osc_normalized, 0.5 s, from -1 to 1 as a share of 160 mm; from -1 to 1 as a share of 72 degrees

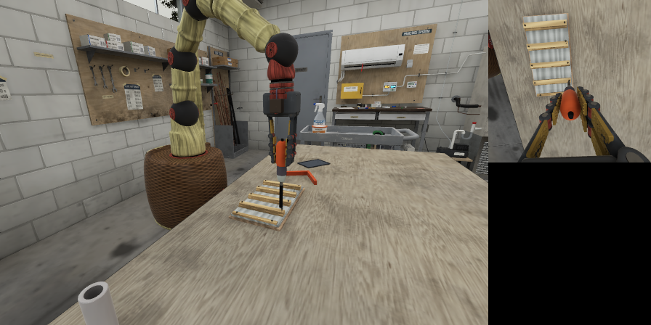R 549 -219 966, 2 0 -100, 100 -8 2, 33. Base. Camera 712 -817 1141, -41 86 -29, 91 42 -3

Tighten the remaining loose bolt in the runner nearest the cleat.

[0.005, 0.024, -0.022, 0.000, 0.000, 0.000, 0.64, 0.000, 0.000, 0.000]
